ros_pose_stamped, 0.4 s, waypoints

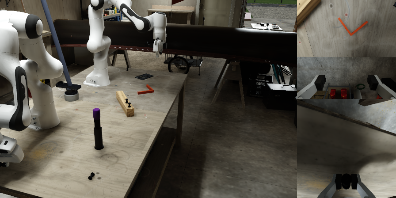R 147 -776 794, -9 23 -97, -96 -27 2, 17. L 569 283 1072, 0 0 -100, 0 100 0, 80. Camera 1007 -1458 1511, -26 88 -40, 96 29 2
right_pose: {position: {x: 0.1468, y: -0.7757, z: 0.7939}, orientation: {x: -0.790, y: 0.600, z: 0.108, w: 0.067}}
right_gripper: {position: 0.0173}
left_pose: {position: {x: 0.5695, y: 0.2826, z: 1.0722}, orientation: {x: -0.001, y: 1.000, z: -0.002, w: 0.001}}
left_gripper: {position: 0.0800}

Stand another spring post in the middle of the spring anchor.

right_pose: {position: {x: 0.2138, y: -0.6279, z: 0.7964}, orientation: {x: -0.704, y: 0.689, z: 0.162, w: -0.067}}
right_gripper: {position: 0.0002}
left_pose: {position: {x: 0.5695, y: 0.2824, z: 1.0722}, orientation: {x: -0.001, y: 1.000, z: -0.002, w: 0.002}}
